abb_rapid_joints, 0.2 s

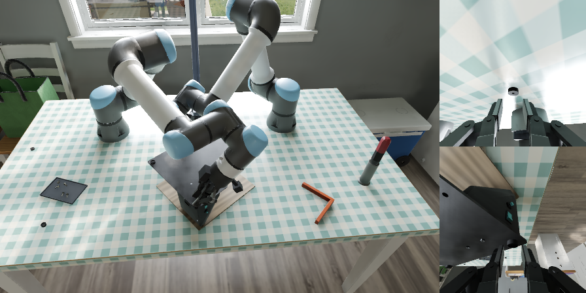R joints 34 42 59 81 118 -51, 617 -17 929, 1 -57 -82, 100 1 1, 28. L joints 55 23 109 99 76 21, 144 -30 800, -50 30 -81, -50 -87 -1, 32. Camera 1165 -8 1638, -74 7 -67, 9 100 1
T_ROB_R: MoveAbsJ [34.2,42.1,59.4,80.6,118.1,-50.5], vmax, fine, tool0;
T_ROB_R: g_MoveTo 27.7;
T_ROB_L: MoveAbsJ [54.8,23.4,108.9,99.4,76.1,20.6], vmax, fine, tool0;
T_ROB_L: g_MoveTo 32.0;

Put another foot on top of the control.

T_ROB_L: MoveAbsJ [54.7,24.1,109.5,101.0,76.1,20.7], vmax, fine, tool0;
